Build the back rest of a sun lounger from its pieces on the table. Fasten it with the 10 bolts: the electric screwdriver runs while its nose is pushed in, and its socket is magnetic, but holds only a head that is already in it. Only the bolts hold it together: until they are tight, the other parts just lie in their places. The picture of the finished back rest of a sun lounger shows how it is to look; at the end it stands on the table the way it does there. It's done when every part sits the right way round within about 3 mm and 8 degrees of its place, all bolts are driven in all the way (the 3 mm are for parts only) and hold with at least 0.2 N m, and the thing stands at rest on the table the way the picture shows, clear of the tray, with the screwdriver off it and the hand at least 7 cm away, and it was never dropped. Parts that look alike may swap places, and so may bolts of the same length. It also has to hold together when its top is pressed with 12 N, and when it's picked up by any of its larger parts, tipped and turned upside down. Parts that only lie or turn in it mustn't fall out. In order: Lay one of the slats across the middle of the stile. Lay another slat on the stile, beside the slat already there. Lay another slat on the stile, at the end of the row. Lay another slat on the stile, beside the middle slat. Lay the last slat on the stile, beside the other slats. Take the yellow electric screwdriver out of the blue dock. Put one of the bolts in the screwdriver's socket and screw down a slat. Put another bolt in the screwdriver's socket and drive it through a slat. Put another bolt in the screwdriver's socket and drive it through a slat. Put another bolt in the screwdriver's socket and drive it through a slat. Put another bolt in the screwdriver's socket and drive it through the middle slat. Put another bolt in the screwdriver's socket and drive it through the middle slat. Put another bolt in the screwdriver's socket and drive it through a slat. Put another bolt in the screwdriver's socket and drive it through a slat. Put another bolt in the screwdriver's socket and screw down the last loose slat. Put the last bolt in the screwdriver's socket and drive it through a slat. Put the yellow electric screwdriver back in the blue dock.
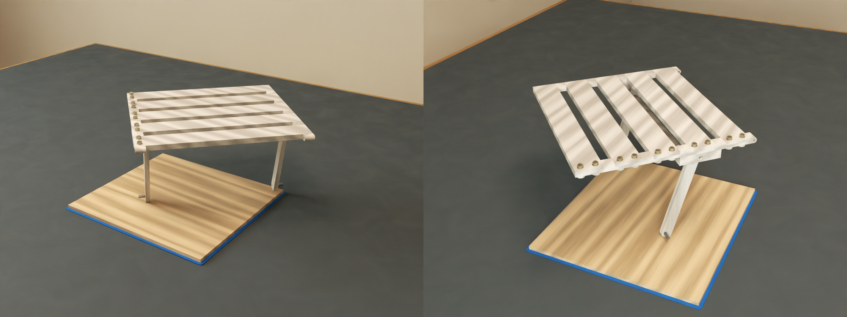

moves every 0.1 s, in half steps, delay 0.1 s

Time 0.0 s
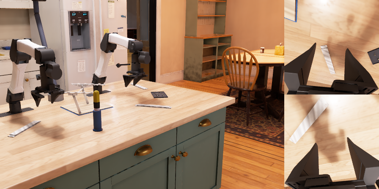C515 R379611622499600502569499572075 L482612728499600500570501572075

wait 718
R490502492
R480504482500498498500
R457508463501496496500
R434512443501496496500
R419514430501496496500
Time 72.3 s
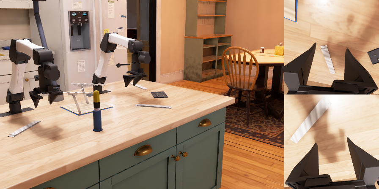C515 R376612619500600502568499573075 L482612728499600500570501572075

R412518430501494496500
R413522425499492494500
R414522419498492492500
R411524415496492493500
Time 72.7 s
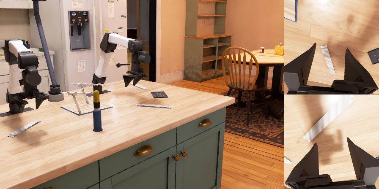C515 R362615607502600502566497575075 L482612728499600500570501572075

R408528418498494492500
R404528419496494493500
R402526422496494493477
R405524423494492493500
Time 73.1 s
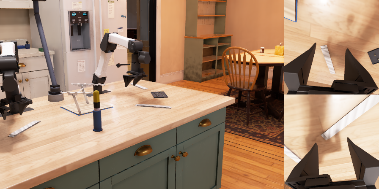C515 R346618593506600500563496578075 L482612728499600500570501572075

R409524424494492491500
R412526426492492492500
R409530424492494492500
R407532425492494492500
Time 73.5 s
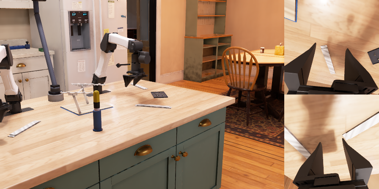C515 R330622581510599497559497581052 L482612728499600500570501572075

R405532425492492492500
R406532427490492492500
R409534432490492492500
R427532447492494494500
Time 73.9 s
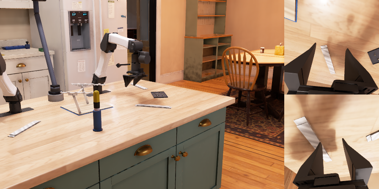C515 R315627568515599491555499583052 L482612728499600500570501572075

R447528463
R467520479499498496500
R483512489
hold
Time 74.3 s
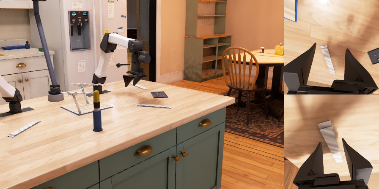C515 R305630560517598488553501585052 L482612728499600500570501572075

hold
R498508498
hold
hold
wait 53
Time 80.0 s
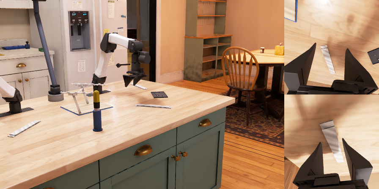C515 R304631560518598487553501585052 L482612728499600500570501572075

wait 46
R502510500500496502500
R506512499497492505500
R504520501495488507500
R507524505497488507500
R508516500497490505500
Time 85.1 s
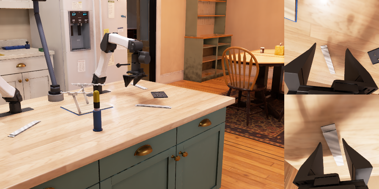C515 R304634560516598488550503587052 L482612728499600500570501572075

R507506496
R507502496
hold
R505502497
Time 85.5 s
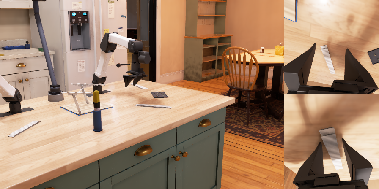C515 R304636560514598488548504588052 L482612728499600500570501572075

hold
R503502497498498498463
hold
hold
hold
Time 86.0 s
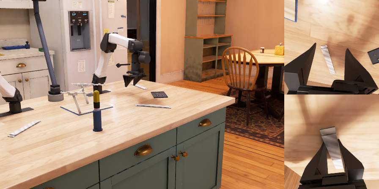C515 R304636560515598487548504587030 L482612728499600500570501572075

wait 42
R504498501 L495496497498500500500
R507488505500496498500 L482486486493500504500
R514476509497494497500 L468474474486496511500
R526456515492488492500 L444458459478494519500
R540438522485482487500 L429444448471494525500
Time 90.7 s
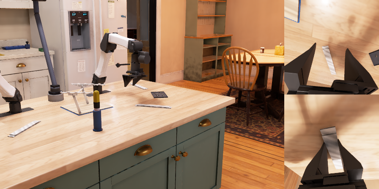C515 R305636561515598488547504588030 L480611726495600498569505572075

R554426531478474482500 L417434441468492530500
R566424540473468479500 L412430438467492534500
R575428551472464476500 L412432436467492536500
R580432556472464476500 L411436434467492536500
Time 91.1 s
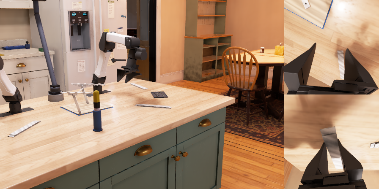C515 R312627566526595482537508593030 L467603717479596481563528572075

R582432562472464476500 L408436437468492538500
R584430563470464476500 L404434440468492538480
R584430563468464474500 L405434443468492538500
R584432565468464474500 L404434446470494540500
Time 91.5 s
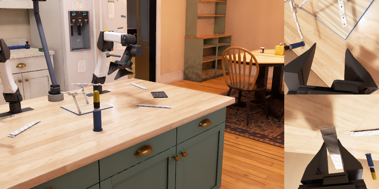C515 R327614577545585474517521596030 L450592705458582460548557567056

R580436566468464474500 L407434441470496540500
R578438566470464476500 L409432441472496539500
R577440569470464476500 L412426444472498541500
R577438571468464474500 L414420448472498541500
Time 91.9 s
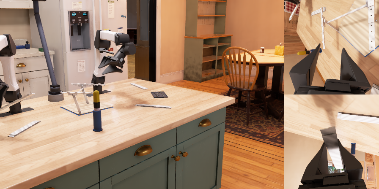C515 R339605587560574471503534594030 L437583695445565448533574558055

R575438571468466474500 L414418448472500541500
R574436572468466474500 L412418446472502541500
R573436570468464474500 L412416446472506541500
R574436572468464474500 L414416448474508541500
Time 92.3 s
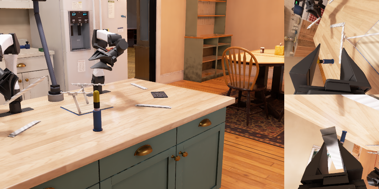C515 R351595599575560473492550586030 L424570685434542438513588546055

R574438574468464474500 L417424449478510540500
R574438576468462474500 L422436456484512536500
R572440574470462474500 L436446471486510530500
R570442574470462474500 L453458482490508521500
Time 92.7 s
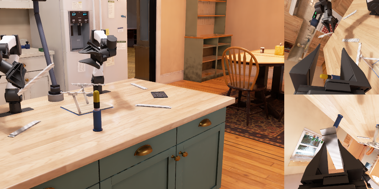C515 R365583612589542481483568571030 L410557674424515436491594533055

R568442575470464474500 L472480492
R566442575470464474500 L485498497499506506500
R568440575470464474500 L494510499503504503500
R570440574470464476500
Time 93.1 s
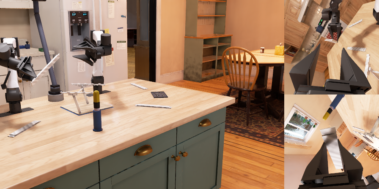C515 R374575623596528493481580556030 L405552672422507438486595528055

R572442572470464478500 L494512499
R575446569473466479500
R578446566473468481500
R577448561475474481500
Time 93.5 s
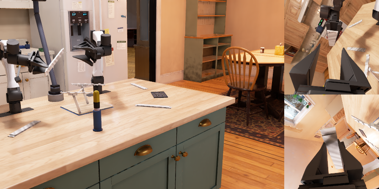C515 R387565634598516509482591537030 L405552672422507438486595528055

R566456547480480484500
R548464532487486489500
R527476519492492494500
hold
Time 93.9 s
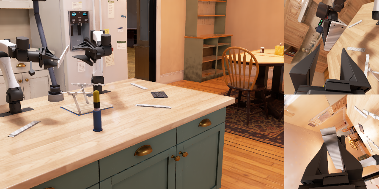C515 R398558643598509520486596524030 L405552672422507438486595529055

R507482503
hold
hold
hold
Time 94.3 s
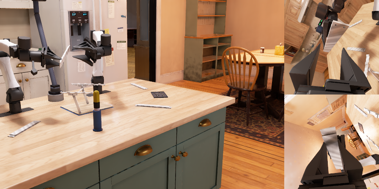C515 R399558644597509522486596523030 L405552672422507438486595529055

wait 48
L494508493500502502500
L488504484498500500500
L480504474495500497500
L471504463493500495500
